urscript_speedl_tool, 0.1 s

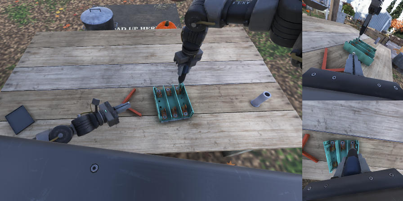R 159 511 457, 0 100 0, 92 0 39, 33. L -115 590 312, 80 22 56, 60 -17 -78, 3. Base. Head 7 60. Camera 693, 0 87 50, 100 0 0

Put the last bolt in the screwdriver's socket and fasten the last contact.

speedl(in_tool([0.000, 0.000, 0.000, 0.00, 0.00, 0.00]), a=5) # right
rq_move(255) # right
speedl(in_tool([0.031, 0.070, 0.169, -0.07, 0.14, 0.47]), a=5) # left
rq_move(255) # left
set_base([0.000, 0.000, 0.00])
set_head([0.00, 0.00])
